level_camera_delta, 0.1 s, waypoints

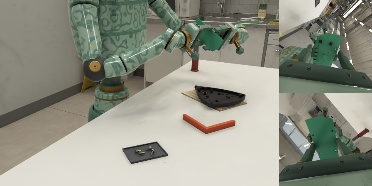R 270 181 1185, 76 1 65, -32 87 37, 68. L 297 195 1182, -76 0 -65, 33 -87 -38, 84. Base. Camera 455, 0 34 94, 100 0 0

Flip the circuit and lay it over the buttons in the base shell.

R494500495501500500490 L510496518500500500500 B500500500
